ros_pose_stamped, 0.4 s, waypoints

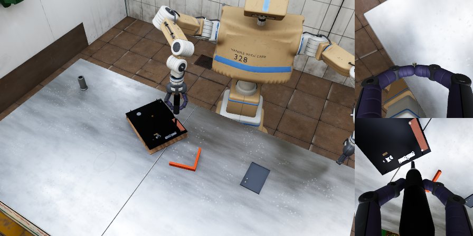R 458 -315 233, 13 2 -99, -28 96 -2, 22, tips 0 -19 145, 0 19 146. L 473 477 97, 0 0 -100, 80 -60 0, 0, tips 0 8 130, 0 -5 131. Base. Camera 1404 -58 1270, -64 -17 -75, -25 97 0
right_pose: {position: {x: 0.4582, y: -0.3150, z: 0.2334}, orientation: {x: -0.143, y: 0.987, z: 0.002, w: 0.068}}
right_gripper: {position: 0.0219}
right_thumb: {thumb_x: 0.0000, thumb_y: -0.0191, thumb_z: 0.1454}
right_index: {index_x: 0.0000, index_y: 0.0195, index_z: 0.1463}
left_pose: {position: {x: 0.4732, y: 0.4768, z: 0.0969}, orientation: {x: -0.894, y: -0.448, z: 0.000, w: 0.001}}
left_gripper: {position: 0.0000}
left_thumb: {thumb_x: 0.0000, thumb_y: 0.0079, thumb_z: 0.1298}
left_index: {index_x: 0.0000, index_y: -0.0054, index_z: 0.1306}
base: {forward: 0.0000, left: 0.0000, turn_left: 0.000}

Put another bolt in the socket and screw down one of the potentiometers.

right_pose: {position: {x: 0.4795, y: -0.3457, z: 0.2018}, orientation: {x: 0.068, y: 0.997, z: 0.017, w: 0.014}}
right_gripper: {position: 0.0075}
right_thumb: {thumb_x: 0.0000, thumb_y: 0.0093, thumb_z: 0.1310}
right_index: {index_x: 0.0000, index_y: -0.0215, index_z: 0.1222}
left_pose: {position: {x: 0.4730, y: 0.4769, z: 0.0970}, orientation: {x: -0.894, y: -0.448, z: 0.000, w: 0.001}}
left_gripper: {position: 0.0002}
left_thumb: {thumb_x: 0.0000, thumb_y: 0.0037, thumb_z: 0.1270}
left_index: {index_x: 0.0000, index_y: 0.0018, index_z: 0.1262}
base: {forward: -0.0001, left: 0.0001, turn_left: 0.001}
